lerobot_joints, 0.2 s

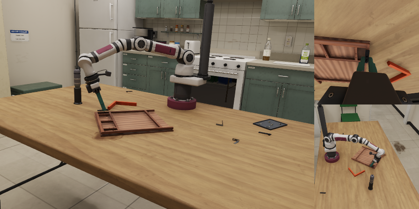R joints 28 72 42 -29 104 -23, 430 -214 41, -27 21 -94, -63 -78 1, 11. Camera 1334 661 406, -82 -51 -26, -54 84 5
{"j1.pos": 28.3, "j2.pos": 71.7, "j3.pos": 42.4, "j4.pos": -28.7, "j5.pos": 103.5, "j6.pos": -22.7, "grip.pos": 13}

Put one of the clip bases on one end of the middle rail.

{"j1.pos": 28.3, "j2.pos": 72.4, "j3.pos": 41.1, "j4.pos": -29.0, "j5.pos": 104.1, "j6.pos": -23.0, "grip.pos": 7}
